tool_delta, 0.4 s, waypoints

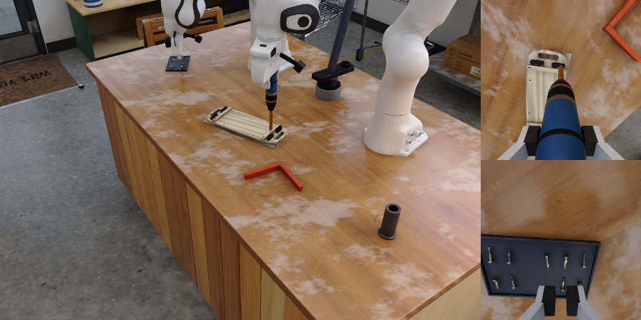R -285 859 1910, 5 100 -1, 6 -1 -100, 10. L 84 679 1303, 2 100 -1, -46 0 -89, 37. Camera 917, -1 60 80, 100 2 0

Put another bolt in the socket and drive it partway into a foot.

R499483522501493497500 L499500504500500500463
